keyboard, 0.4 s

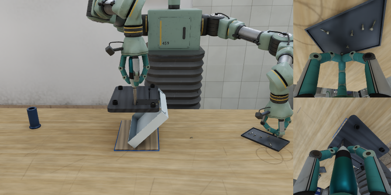R -39 256 803, 2 100 0, -11 0 99, 22, tips 0 -19 146, 20 12 147, -13 9 146. L 503 495 845, 16 99 6, -76 8 65, 0, tips 0 8 131, 7 -5 131, -7 -4 130. Base. Camera 515, 0 37 93, 100 1 0

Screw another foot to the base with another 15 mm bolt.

R> x15 L> x1
